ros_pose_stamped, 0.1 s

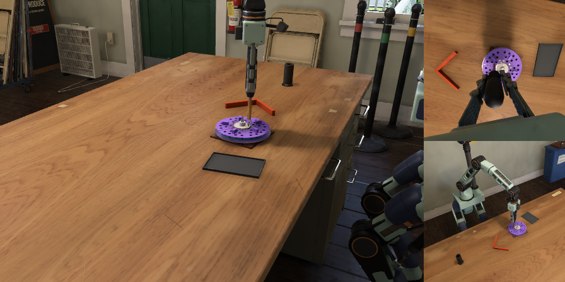R 541 230 158, 0 0 -100, -43 90 0, 32. Base. Camera 110 1312 509, 42 -81 -42, -89 -46 1
pose: {position: {x: 0.5405, y: 0.2298, z: 0.1581}, orientation: {x: -0.220, y: 0.975, z: -0.002, w: 0.001}}
gripper: {position: 0.0317}
base: {forward: 0.0000, left: 0.0000, turn_left: 0.000}

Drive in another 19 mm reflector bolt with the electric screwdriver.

pose: {position: {x: 0.5370, y: 0.2292, z: 0.1582}, orientation: {x: -0.220, y: 0.975, z: -0.002, w: 0.000}}
gripper: {position: 0.0000}
base: {forward: 0.0000, left: 0.0002, turn_left: 0.000}
